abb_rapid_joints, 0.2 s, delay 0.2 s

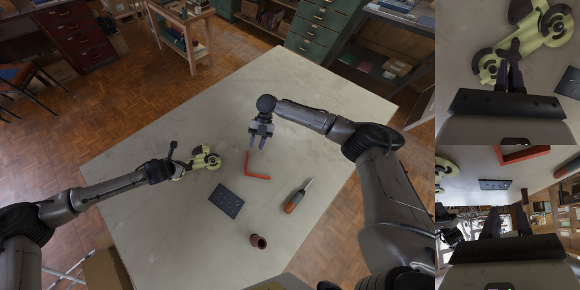R joints 67 48 -82 86 116 -98 -113, 462 -259 175, -60 35 -72, -50 -87 -1, 29. L joints 68 37 -101 109 43 -51 45, 496 87 86, 38 -32 -87, -66 -75 -1, 6. Torso joints 363. Base. Head -16 62. Camera 222 -18 734, 45 -13 -88, -27 -96 0
T_ROB_R: MoveAbsJ [67.4,48.1,-81.6,86.0,116.1,-97.5,-112.9], vmax, fine, tool0;
T_ROB_R: g_MoveTo 29.3;
T_ROB_L: MoveAbsJ [68.2,37.4,-100.5,108.8,43.3,-51.2,45.5], vmax, fine, tool0;
T_ROB_L: g_MoveTo 6.0;
Set_torso [363.5];
Set_base [0.0,0.0,0.0];
Set_head [-15.8,62.0];

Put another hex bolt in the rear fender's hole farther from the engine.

T_ROB_R: MoveAbsJ [67.1,50.5,-80.8,86.5,115.1,-98.4,-117.5], vmax, fine, tool0;
T_ROB_L: MoveAbsJ [69.3,37.7,-103.8,102.4,50.7,-46.2,36.5], vmax, fine, tool0;
T_ROB_L: g_MoveTo 0.0;
Set_base [0.1,0.0,0.0];
